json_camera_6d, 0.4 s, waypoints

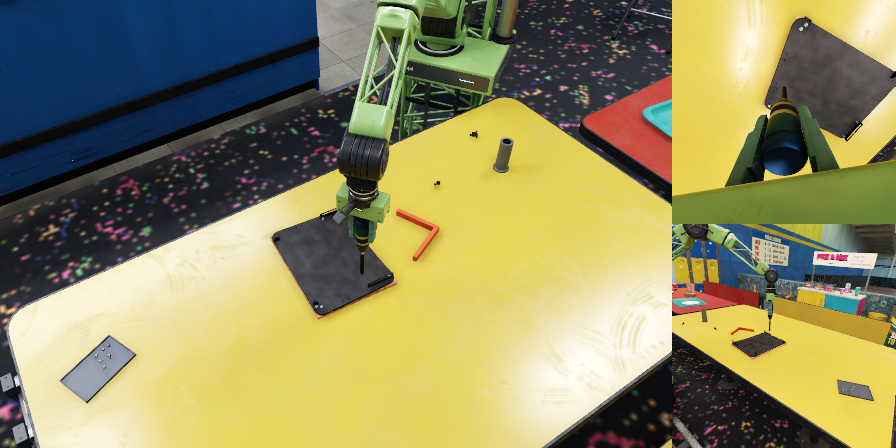R 62 31 1353, 2 69 72, -91 -28 29, 36. Base. Camera 1971, -3 -68 -73
{"arm": {"position": [0.062, 0.031, 1.353], "rotation": [-0.404, 0.667, -0.626, -0.915, -0.278, 0.294], "gripper": 0.036}, "base": [0.000, 0.000, 0.000]}

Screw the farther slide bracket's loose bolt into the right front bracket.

{"arm": {"position": [-0.062, -0.042, 1.389], "rotation": [-0.700, 0.512, -0.497, -0.714, -0.495, 0.495], "gripper": 0.000}, "base": [0.000, 0.000, 0.000]}
